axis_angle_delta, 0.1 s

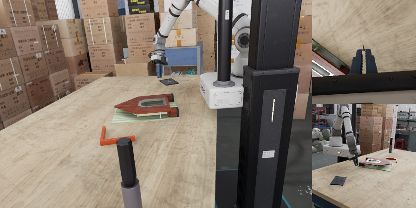R 406 428 97, -37 6 -93, 71 -63 -33, 6. Base. Camera -1004 390 427, 94 5 -34, 2 -100 -8

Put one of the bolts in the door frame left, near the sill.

position: -5.7 0.2 0.1; rotation: -0.42 0.78 -0.46 9.7; gripper: 0.7
base: 0.0 0.0 0.0
